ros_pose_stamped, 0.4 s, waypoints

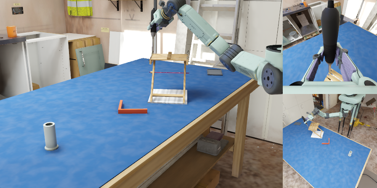R 957 -315 342, 77 -37 -52, -49 -86 -12, 28. Base. Camera 27 1085 529, 56 -77 -32, -81 -58 -1
pose: {position: {x: 0.9567, y: -0.3149, z: 0.3416}, orientation: {x: 0.833, y: -0.253, z: 0.486, w: 0.074}}
gripper: {position: 0.0281}
base: {forward: 0.0000, left: 0.0000, turn_left: 0.000}

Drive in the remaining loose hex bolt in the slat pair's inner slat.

pose: {position: {x: 0.9413, y: -0.2807, z: 0.3554}, orientation: {x: 0.797, y: -0.208, z: 0.549, w: 0.143}}
gripper: {position: 0.0007}
base: {forward: 0.0000, left: -0.0001, turn_left: 0.000}
